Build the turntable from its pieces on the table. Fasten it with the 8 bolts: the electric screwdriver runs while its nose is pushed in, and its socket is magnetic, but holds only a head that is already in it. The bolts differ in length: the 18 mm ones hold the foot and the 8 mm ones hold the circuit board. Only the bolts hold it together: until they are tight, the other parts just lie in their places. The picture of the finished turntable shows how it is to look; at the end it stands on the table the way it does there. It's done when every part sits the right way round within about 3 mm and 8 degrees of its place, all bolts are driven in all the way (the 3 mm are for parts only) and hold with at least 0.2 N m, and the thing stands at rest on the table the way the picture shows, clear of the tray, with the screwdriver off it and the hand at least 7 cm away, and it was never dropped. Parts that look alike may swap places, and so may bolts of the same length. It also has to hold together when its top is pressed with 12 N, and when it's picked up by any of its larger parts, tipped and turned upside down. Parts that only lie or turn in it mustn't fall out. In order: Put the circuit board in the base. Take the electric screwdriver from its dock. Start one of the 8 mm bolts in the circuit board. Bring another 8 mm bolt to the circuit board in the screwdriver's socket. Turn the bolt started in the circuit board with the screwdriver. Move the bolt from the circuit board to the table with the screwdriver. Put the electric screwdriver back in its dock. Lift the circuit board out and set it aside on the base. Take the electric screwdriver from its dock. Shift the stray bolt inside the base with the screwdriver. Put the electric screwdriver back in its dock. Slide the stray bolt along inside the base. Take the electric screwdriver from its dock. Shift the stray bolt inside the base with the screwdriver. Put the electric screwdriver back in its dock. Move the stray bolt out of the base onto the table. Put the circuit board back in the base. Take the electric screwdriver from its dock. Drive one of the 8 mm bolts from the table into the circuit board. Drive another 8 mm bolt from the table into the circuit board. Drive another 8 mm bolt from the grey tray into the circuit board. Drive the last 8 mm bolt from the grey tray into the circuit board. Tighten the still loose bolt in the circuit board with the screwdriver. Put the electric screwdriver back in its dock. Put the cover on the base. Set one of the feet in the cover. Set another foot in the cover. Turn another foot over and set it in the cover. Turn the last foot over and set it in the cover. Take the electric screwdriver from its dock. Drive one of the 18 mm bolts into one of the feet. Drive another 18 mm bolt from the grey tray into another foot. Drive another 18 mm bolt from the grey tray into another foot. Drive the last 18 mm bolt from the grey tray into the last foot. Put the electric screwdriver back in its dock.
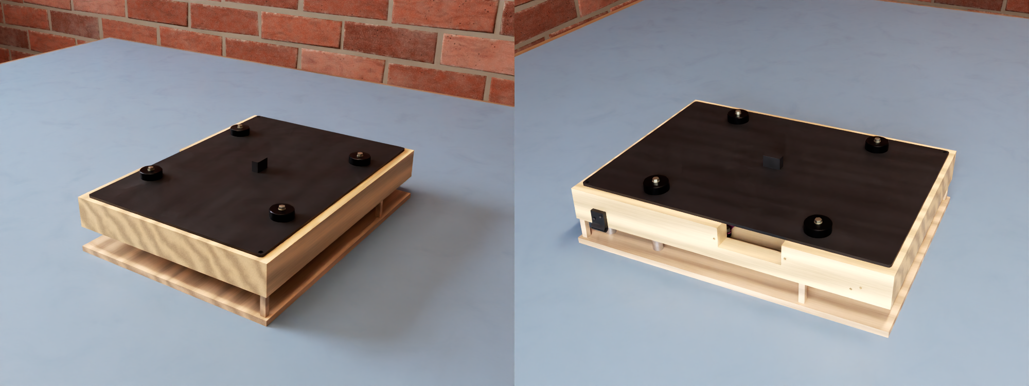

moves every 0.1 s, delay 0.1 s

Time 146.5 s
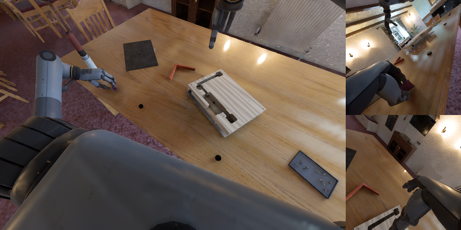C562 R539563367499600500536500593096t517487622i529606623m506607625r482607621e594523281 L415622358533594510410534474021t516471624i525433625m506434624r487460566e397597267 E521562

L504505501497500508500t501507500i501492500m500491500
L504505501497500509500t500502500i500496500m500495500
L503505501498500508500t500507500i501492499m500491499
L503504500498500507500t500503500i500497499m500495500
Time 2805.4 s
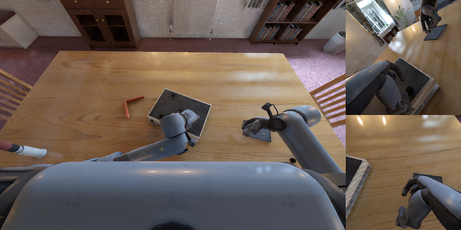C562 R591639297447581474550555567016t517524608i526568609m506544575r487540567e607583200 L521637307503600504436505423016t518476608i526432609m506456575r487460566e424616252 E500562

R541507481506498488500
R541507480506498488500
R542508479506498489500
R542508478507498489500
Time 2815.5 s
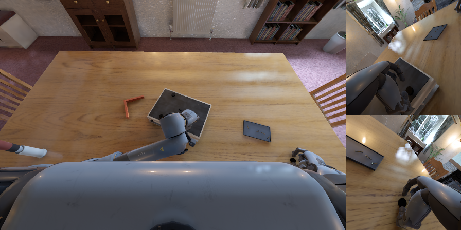C562 R655662268500600504558497582016t517524608i526568609m506544575r487540567e582591184 L521637307503600504437505423016t518476608i526432609m506456575r487460566e425616252 E500562

Ri499495500
hold
Rt500502500i500498500
Rt501499499i500498499m500500499r500500499
Rm500500498r500500498
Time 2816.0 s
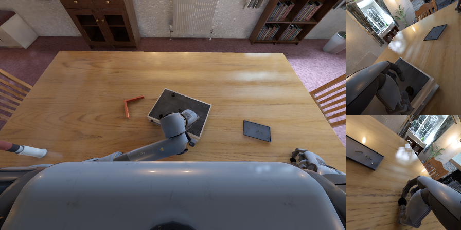C562 R655662268500600504558497582010t517528608i525564610m506544575r487540567e582591184 L521637307503600504437505423016t518476608i526432609m506456575r487460566e425616252 E500562

Rt501500499i500497499m500500497r500500497
Rt500501500
Rr500500498
Rm500500499
hold
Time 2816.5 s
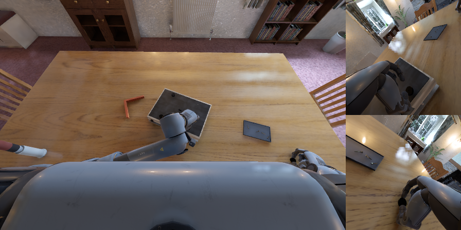C562 R655662269500600504558497582010t517527608i525562609m506544572r487540564e582591184 L521637307503600504437505423016t518476608i526432609m506456575r487460566e425616252 E500562

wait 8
R500499499
R500498499
R499496500t499501499e497501500
R499495500
R500496499
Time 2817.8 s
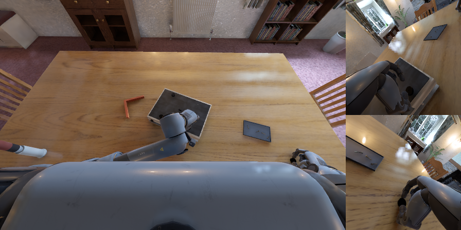C562 R655661268500600504558497582009t517528607i525562609m506544571r487540563e581591184 L521637307503600504436505423016t518476608i526432609m506456575r487460566e424616252 E500562

R500497499t500501500
hold
hold
hold
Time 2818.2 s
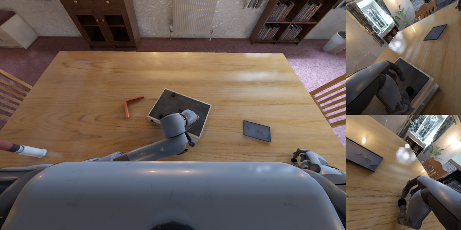C562 R655660268500600504558497582009t516528608i525562609m506544571r487540563e581591184 L521637307502600504437505423016t518476608i526432609m506456575r487460566e424616252 E500562

hold
R500500500
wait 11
Rt501501499
hold
hold
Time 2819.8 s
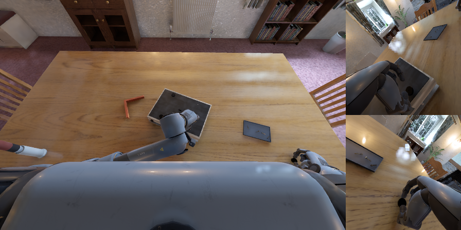C562 R655660268500600504558497582009t517528608i525562609m506544571r487540563e581591184 L521637307503600504437505423016t518476608i526432609m506456575r487460566e424616252 E500562

Ri500498499
hold
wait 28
R500497500 L497499503499500498500t500502500i500498500
R499493501 L493497507498499495500
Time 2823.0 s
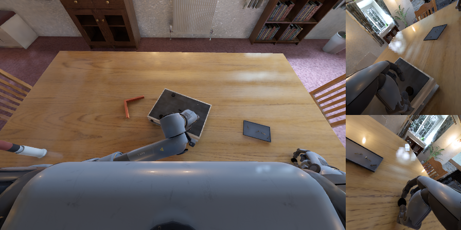C562 R655660268500600504558497582009t517528607i525562609m506544571r487540563e581591184 L520637307503600504436505423016t518476608i526432609m506456575r487460566e424616252 E500562

R496487503 L487493513496498489500e482495494
R492482505499501502500 L479489521494496482500
R483480509497502504500 L472486528493495477500
R472482515495503506500 L467485531493495475500
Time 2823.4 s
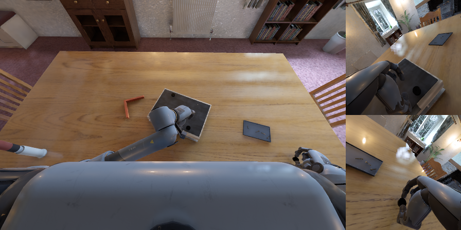C562 R652653270498600502559499581009t517528607i525562609m506544571r487540563e581589183 L514633314523597497442512420019t517478608i526430609m506456575r487460566e414613248 E500562

R464487519495503508500 L465485532493494473500
R461490521494504510500 L465486532493494473500
R459491522494504510500 L466486531494494473500
R458492523494504510500 L468486530495495472500
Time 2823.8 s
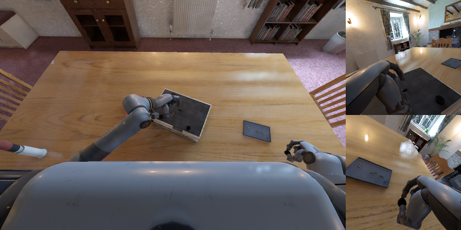C562 R636648278486599494562513577009t517528607i525562609m506544571r487540563e581592185 L500626328560579491456524414019t517478608i526430609m506456575r487460566e401606244 E500562

R457492524494504510500 L468486529495494472500e484488500
R457490525494504510500 L468488529495494472500e502503494
R458489524495504511500 L469488528495494471500
R459488523495504511500 L470486528496495471500
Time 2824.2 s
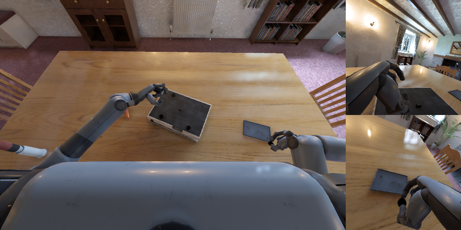C562 R619644287473596488564527572008t517528607i525562609m506544571r487540563e584596190 L487620340585552493473532409019t518478608i526430609m506456575r487460566e398603243 E500562

R459488522495504511500 L471485527498495473500
R458488522495504511500 L474485526498495475500
R458490521495504511500 L480489521498497480500
R459492520495504511500 L487494513499498487500
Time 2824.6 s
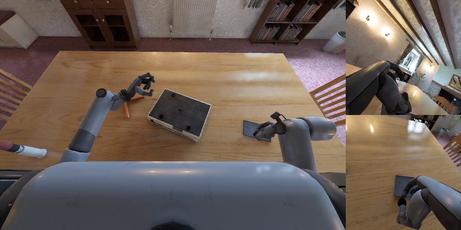C562 R597638297455588483562544564008t517528607i525562609m506544571r487540563e587604204 L473611354600509500497534406019t518478608i526430609m506456575r487460566e412612245 E500562

R460493520496504511500 L493496506500498493500
R460492520496504511500 L498498502
R460492521496504511500 L500500500
R458492522496504511500e497511530
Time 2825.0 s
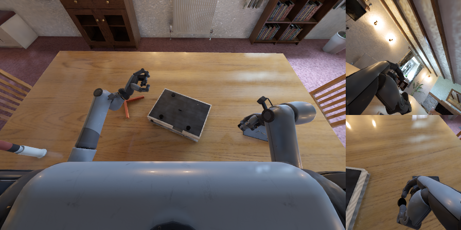C562 R578634306440578481558558557008t517528607i525562609m506544571r487540563e585611217 L470610356600500502502534406019t518478608i526430609m506456575r487460566e414613246 E500562

R459491522497504511500e509503526
R460489522497504511500e520496524
R460489521497504511500e520494525
R459490522497504511500e515495526
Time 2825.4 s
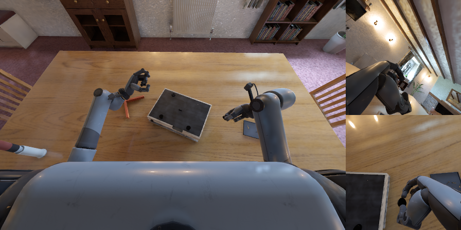C562 R559629316427566481551570550008t517528607i525562609m506544571r487540563e591610228 L471610356600500502502534406019t518478608i526430609m506456575r487460566e414613246 E500562

R459490521497504512500e505499526
R459489521498504512500
R458490521498505511500
R457491520498505511500
